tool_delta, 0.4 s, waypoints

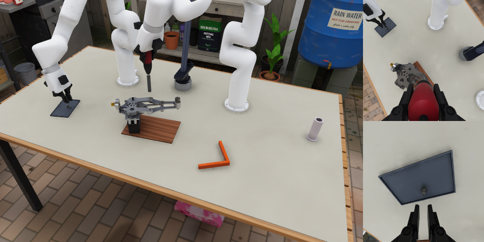R -578 810 1165, 24 96 -12, 45 0 89, 15. L -141 532 1073, -24 93 29, 78 1 62, 37. Camera 881, 0 64 77, 100 0 0

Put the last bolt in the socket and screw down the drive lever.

R514502538500492498500 L500500499500500500491
